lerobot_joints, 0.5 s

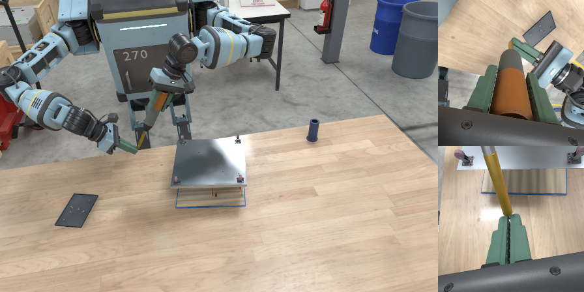R joints 87 44 -87 96 -67 52 -58, 473 -91 188, -6 70 -71, 100 8 0, 2. L joints 102 30 -77 101 -82 73 91, 469 12 341, 3 -50 -86, 35 -80 48, 34. Torso joints 486. Base. Camera 1445 56 927, -77 12 -62, 18 98 -4
{"right_j1.pos": 86.6, "right_j2.pos": 43.6, "right_j3.pos": -87.0, "right_j4.pos": 95.5, "right_j5.pos": -67.2, "right_j6.pos": 51.8, "right_j7.pos": -57.5, "right_grip.pos": 2, "left_j1.pos": 102.1, "left_j2.pos": 29.5, "left_j3.pos": -77.3, "left_j4.pos": 100.6, "left_j5.pos": -82.2, "left_j6.pos": 72.5, "left_j7.pos": 91.5, "left_grip.pos": 31, "t1.pos": 486.4, "forward.pos": 0.0, "left.pos": 0.0, "turn_left.pos": 0.0}

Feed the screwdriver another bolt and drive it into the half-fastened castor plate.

{"right_j1.pos": 86.5, "right_j2.pos": 43.6, "right_j3.pos": -87.0, "right_j4.pos": 95.4, "right_j5.pos": -67.2, "right_j6.pos": 51.8, "right_j7.pos": -57.7, "right_grip.pos": 15, "left_j1.pos": 102.0, "left_j2.pos": 29.6, "left_j3.pos": -77.1, "left_j4.pos": 100.5, "left_j5.pos": -81.8, "left_j6.pos": 72.6, "left_j7.pos": 91.2, "left_grip.pos": 1, "t1.pos": 486.5, "forward.pos": 0.1, "left.pos": 0.1, "turn_left.pos": 0.0}
